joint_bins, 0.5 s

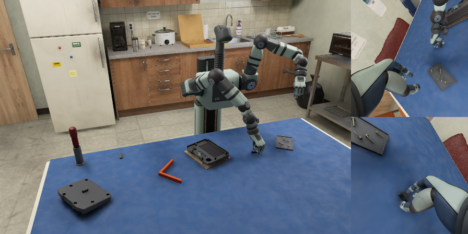R joints 125 -12 34 91 19 -9 -2, 503 57 777, -23 0 -97, 91 36 -22, 13, tips 12 21 104, 13 58 106, 6 36 62, -8 34 55. L joints 165 -3 -57 111 -67 -32 -31, 411 332 1038, -1 0 -100, -87 49 1, 13, tips 13 -21 104, 13 -58 105, 6 -37 62, -8 -34 55. Torso joints 604. Base. Camera 1583 -696 1615, -87 22 -44, 26 96 -3

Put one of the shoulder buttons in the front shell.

128 128 128 128 128 128 128 16 128 132 128 128 122 128 128 128 128 128 128 128 128 128 128 128 128 128 128 43 128 128 128 128 128 128 128 128 128 128 128 128 128 128 128 128
